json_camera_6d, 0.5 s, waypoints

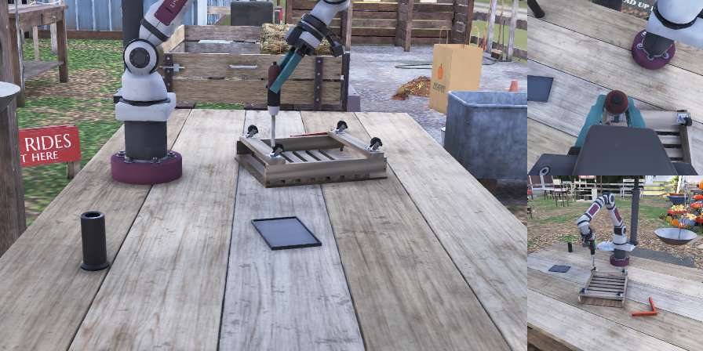R 22 -202 1547, -57 82 7, -28 -27 92, 29. Camera 475, 2 -96 -28
{"arm": {"position": [0.022, -0.202, 1.547], "rotation": [-0.773, -0.506, -0.383, -0.278, -0.273, 0.921], "gripper": 0.029}}

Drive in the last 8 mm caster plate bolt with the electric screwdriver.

{"arm": {"position": [0.021, -0.197, 1.547], "rotation": [-0.774, -0.504, -0.384, -0.281, -0.271, 0.921], "gripper": 0.000}}
